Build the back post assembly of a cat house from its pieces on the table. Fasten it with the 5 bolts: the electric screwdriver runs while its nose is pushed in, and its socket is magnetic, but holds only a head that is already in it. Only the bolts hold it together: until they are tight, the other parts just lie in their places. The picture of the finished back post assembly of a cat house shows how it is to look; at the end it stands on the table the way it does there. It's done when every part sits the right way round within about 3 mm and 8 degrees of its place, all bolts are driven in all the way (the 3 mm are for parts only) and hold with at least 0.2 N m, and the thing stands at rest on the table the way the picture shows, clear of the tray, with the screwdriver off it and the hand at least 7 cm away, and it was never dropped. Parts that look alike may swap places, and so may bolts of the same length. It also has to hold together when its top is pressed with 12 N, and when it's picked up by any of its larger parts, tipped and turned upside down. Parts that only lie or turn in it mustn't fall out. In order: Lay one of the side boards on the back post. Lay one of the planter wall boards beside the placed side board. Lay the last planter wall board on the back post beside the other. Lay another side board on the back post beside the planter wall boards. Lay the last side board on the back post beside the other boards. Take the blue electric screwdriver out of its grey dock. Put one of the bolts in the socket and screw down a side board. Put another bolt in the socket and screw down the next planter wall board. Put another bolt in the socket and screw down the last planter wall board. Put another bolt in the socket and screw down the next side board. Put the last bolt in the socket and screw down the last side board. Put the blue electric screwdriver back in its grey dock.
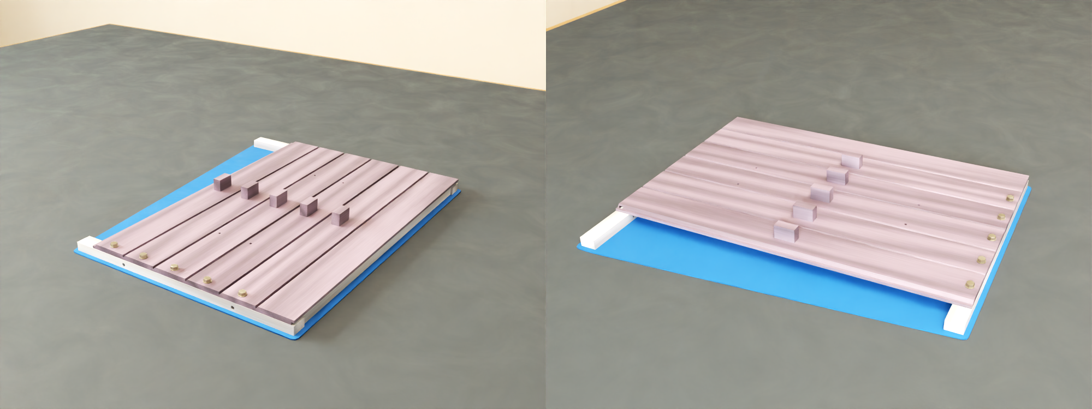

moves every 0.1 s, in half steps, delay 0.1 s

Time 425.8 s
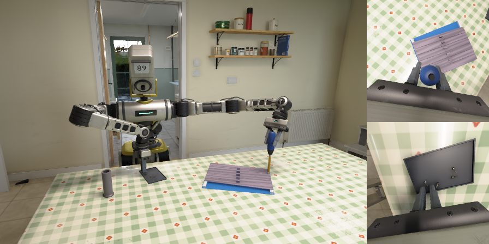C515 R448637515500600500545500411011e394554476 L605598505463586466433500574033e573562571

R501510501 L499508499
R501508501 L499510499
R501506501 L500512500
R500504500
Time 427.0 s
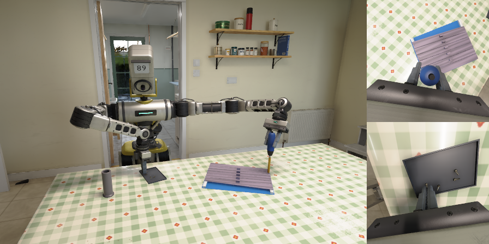C515 R449640515500600499546499411001e395556476 L605599505463586466433501574033e573563572

L500508500
hold
hold
hold
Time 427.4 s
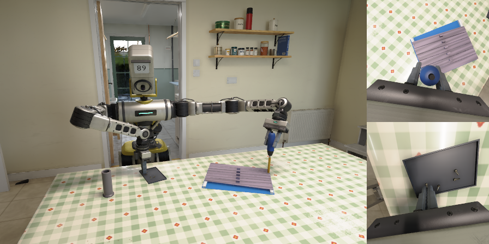C515 R449640515500600499546499411001e395556476 L605599505463586466433501574033e573563572

hold
hold
L501508499
hold
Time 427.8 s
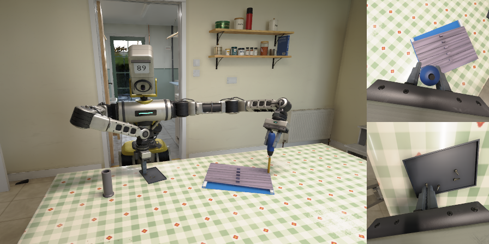C515 R449640515500600499546499411001e395556476 L605599505463586466433501574033e573563572

hold
hold
L501508499
hold
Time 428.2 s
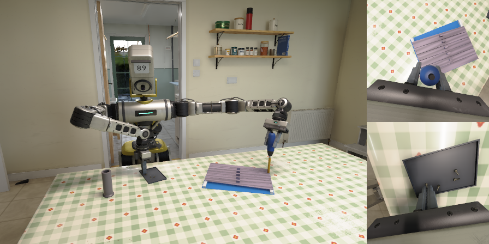C515 R449640515500600499546499411001e395555476 L605600505463586466433500574033e573563572

hold
L501508499
hold
L500510500
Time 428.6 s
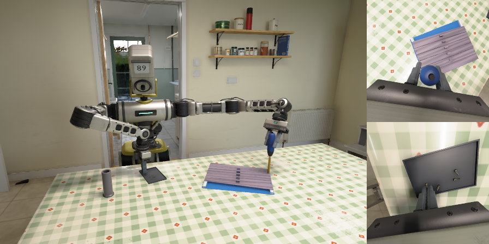C515 R449640515500600499546499411001e395555476 L605600505463586466433500574033e573563571

hold
hold
hold
hold
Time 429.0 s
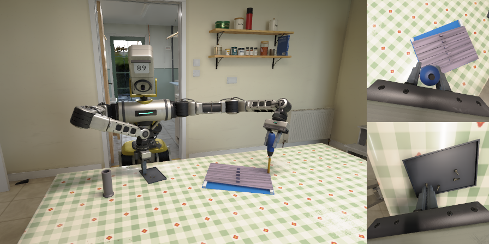C515 R449640515500600499546499411001e395555476 L605600505463586466433501574033e573563572

hold
L501508499
hold
hold
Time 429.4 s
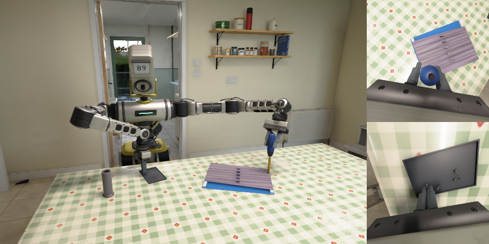C515 R449640515500600499546499411001e395555476 L605600505463586466433500574033e573563572

hold
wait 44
L501506499500498500500
L501502499500494500500
L501498499500494500500
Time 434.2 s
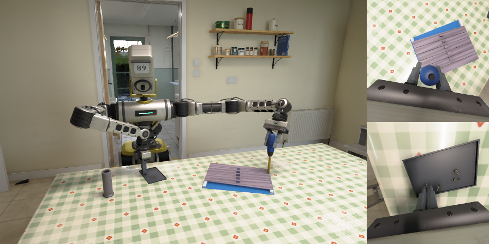C515 R449640515500600499546499411001e395555476 L605600505463586466433500574033e573563572

L500498500500496500500
L500498500
L500494500
L500492500
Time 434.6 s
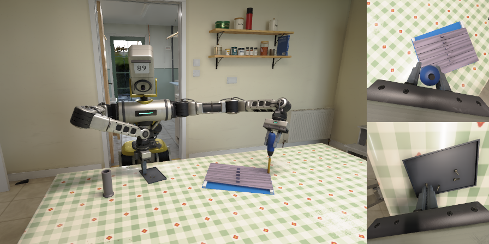C515 R449640515500600499546499411001e395555476 L606600505464586465430500572033e573563573

L499488499
L500490500
L500496500
L500498500
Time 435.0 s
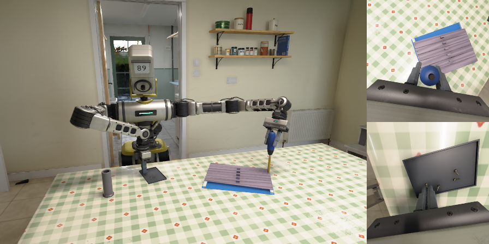C515 R449640515500600499546499411001e395555476 L606598505464586465430500572033e573562573

hold
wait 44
L500496500
R500490500 L500488500
R503474500501502499500 L497474500
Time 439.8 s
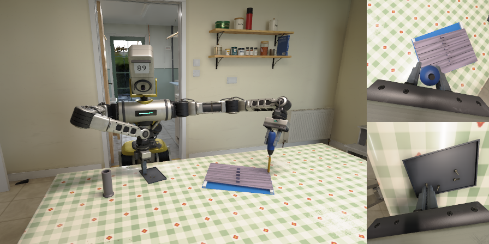C515 R449640515500600499546499411001e395555476 L606598505464586465430500572033e573562573

R522452494504504487500e476472502 L477458498500496500500
R548436484508506471500 L455448493500490500500
R576432478510512454500 L432448488500484500500
R597438473514516442500 L418458485500480500500
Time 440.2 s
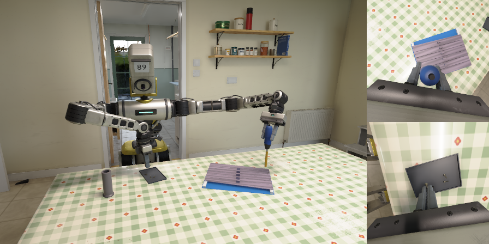C515 R456629513514599503542496409001e390551476 L599589504466587463427500568033e573561576

R607444469515516434500 L409462483499478501500
R608448464515516432500e460548498 L407464481499478501500
R611454461516518430500 L407464481499480501500
R612464460516518427500 L407462481500480500500
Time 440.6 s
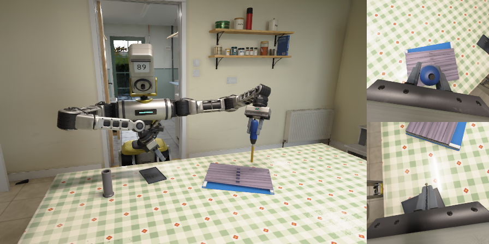C515 R478617506559581508527490404001e380558476 L580581500473586458417501556033e573562585

R611474461516518427500 L410464484500478500500
R608482464516518427500 L412466486499478501500
R602488467518518429500 L412468486500480503500
R597492467516516433500 L407466481501480501500
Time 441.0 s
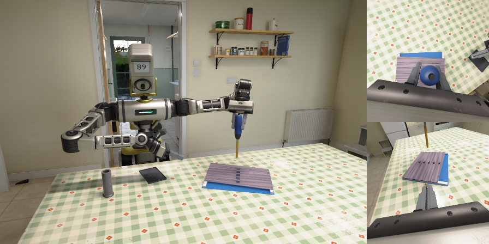C515 R502612498592540506510493401001e380582478 L560574497479586454409501542033e573561586

R574496471513514446500 L406466483500478500500
R548500482507510463500 L406464486499478501500
R524500492504506481500 L408464484499478501500
L407466481500478500500
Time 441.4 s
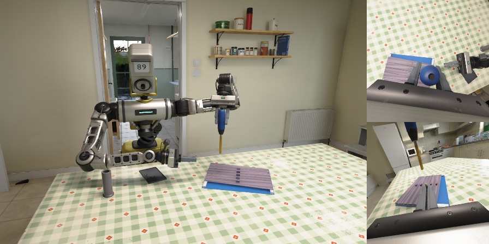C515 R516611493600506500500499400001e388610490 L540567493487586451404500527033e573557578

L409466483500478500500e484452435
L412466486501480501500
L428482489501482501500
L445508492499488501500
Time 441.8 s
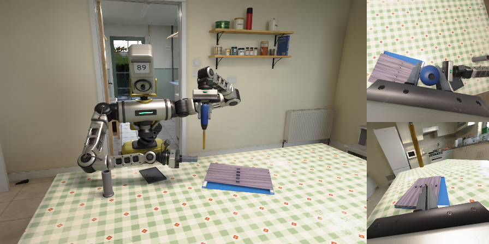C515 R516611492600505499499499400001e389613491 L520560489495587450401500510033e568546561

L469524495499494501500
L487526499
L497518500
hold
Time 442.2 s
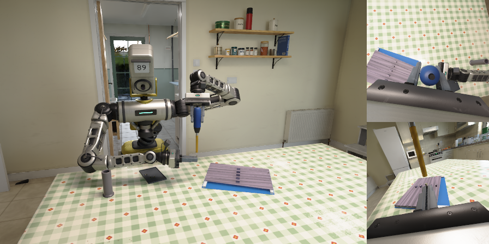C515 R516611493600505499499499400001e389613491 L515565489496586450400500507033e568546559

hold
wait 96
L501500501500498500500
L503506503
L503512503500496500500
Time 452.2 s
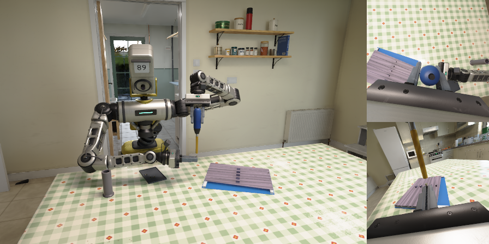C515 R516611493600505499499499400001e389613491 L515566489496586450400500507033e568546559

L501512501
L500510500
L500506500
L500504500
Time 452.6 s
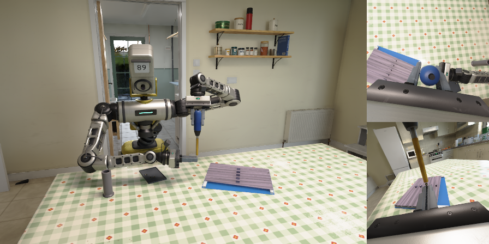C515 R516611493600505499499499400001e389613491 L516568489497586450400500505033e568548560

hold
L500500500
R500498500 L501500501
L502500504
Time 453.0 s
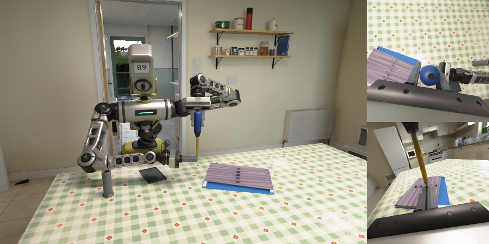C515 R516611493600505499499499400001e389613491 L516569489497586450400500505033e569548560

L499500504
L496500502500498500500
L494500497
L497502497500498500500
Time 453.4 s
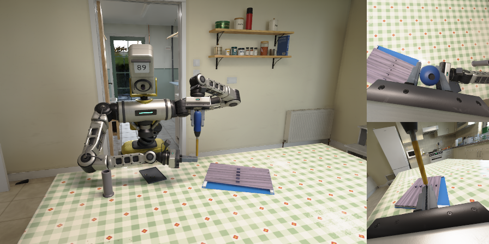C515 R516611493600505499499499400001e389613491 L516569489497586450400500504033e569548560

L501502499500496500500
L503500500500492500500
L503500500500488500500
L501500501499484499500
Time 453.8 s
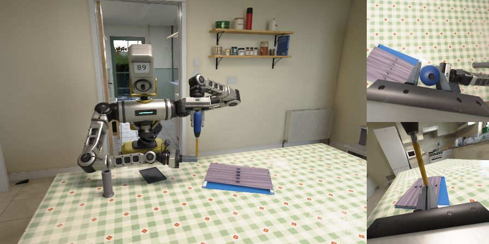C515 R516611493600506499499500400001e389613491 L516570489500587450400500499033e568547559

L501500501499484499500
L501498501500486500500
L503498500500486500500
L503500500500488500500
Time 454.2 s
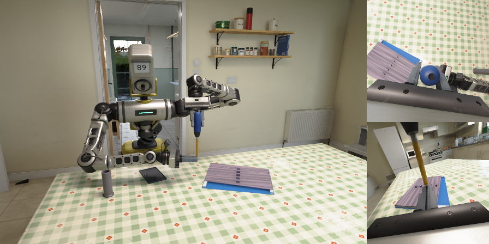C515 R517611493600505500500499400001e389613491 L516570489505586450401500489033e567546558

hold
L500500500
hold
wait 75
R500500500501500499514
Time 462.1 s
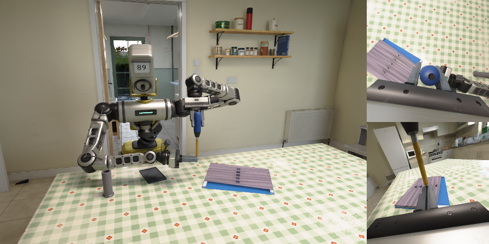C515 R517611493600506499499499400001e389613491 L516570489507587450401500485033e567546557

R500500500501500499510
L500498500
hold
hold
hold
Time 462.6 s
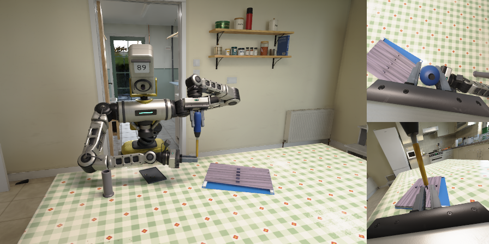C515 R517611493600505499499500400011e389613491 L516570489507587450401500485033e567546557

R497500500 L500496500
R487500499 L501484501
R473500499499500504500e475504506 L510474501
R449498504498500517500 L541484503500502500500
R428500512498498534500 L577504503500506500500
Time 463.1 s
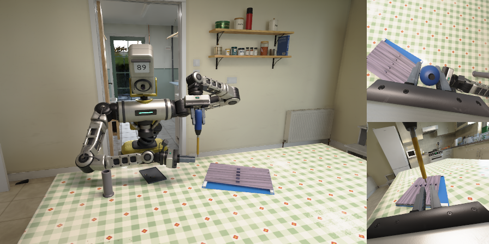C515 R510611493599510499499499400011e384613492 L520567489507587451401500486033e568546559

R419504522497498552500e446430461 L596516506500508500500
R416512531498496567500 L602520508500508500500
R412520532496496574500 L602522511499508499500
R407526528497496577500 L602522511499508499500
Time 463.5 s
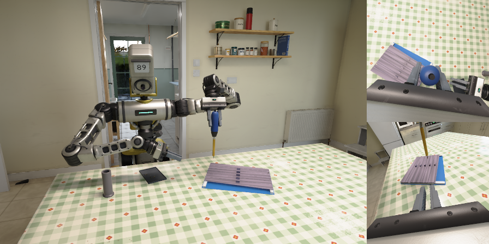C515 R492613498585552501502498400011e376596483 L541571491504586450400500492033e572555574

R405532528497496577500 L602522508500508500500
R405536528497496577500 L602522508500508500500
R405544528497496577500 L602520508500510500500
R403550527498496575500e546448483 L601518510500510500500
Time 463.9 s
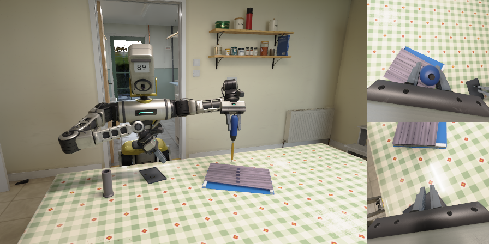C515 R475619504552586501506497400011e378583478 L561576492501586450400500498033e573560582

R406550524496498571500 L602520511500508500500e498506523
R416548519496498562500 L602522511499508499500
R442546514497498544500 L604520510499508499500
R468546508499500524500 L605522508500508500500
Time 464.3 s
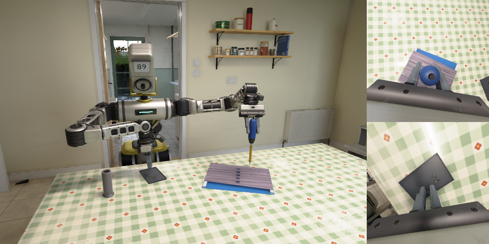C515 R455631509505600500509499400011e388576476 L586581495497586449400500505033e572562587

R486538503500500511500 L596522506500508500500
R496530502 L584526505500508497500
R500516503 L557534501
L533540500500502500500
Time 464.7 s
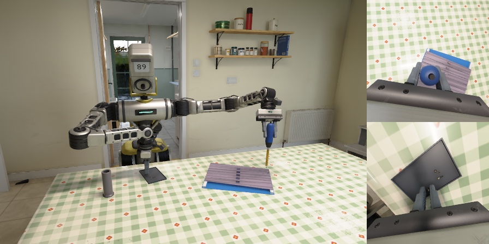C515 R453637509499600500510500400011e390578476 L603586496495586449400500510033e573562584

R500500500 L511538500500502500500
L503530500
L500516500
hold
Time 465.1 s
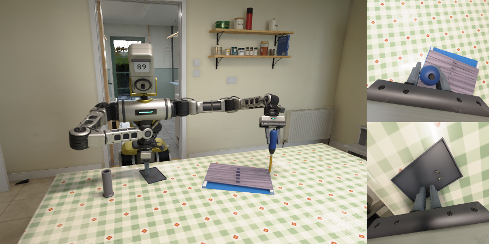C515 R453637510500600500510500400011e390579476 L606594496495586449401500511033e573563584

hold
hold
hold
hold
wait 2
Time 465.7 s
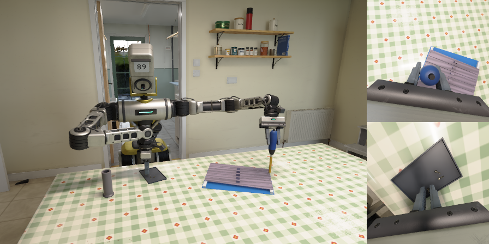C515 R453637509500600500510500400011e390579476 L606594496495586449401500511033e573563584

hold
hold
hold
hold
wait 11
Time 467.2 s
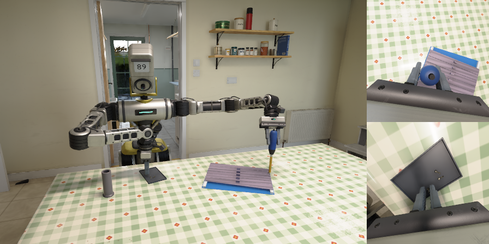C515 R453637509500600500510500400011e390579476 L606594495495586449401500511033e573563584

hold
hold
hold
hold
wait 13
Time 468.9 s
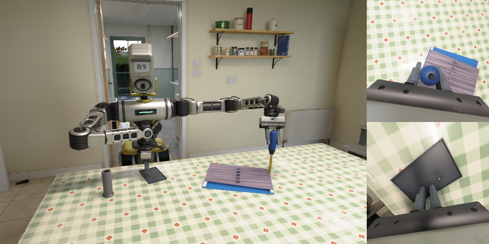C515 R453637509500600500510500400011e390579476 L606594495495586449401500511033e573563584

hold
hold
hold
hold
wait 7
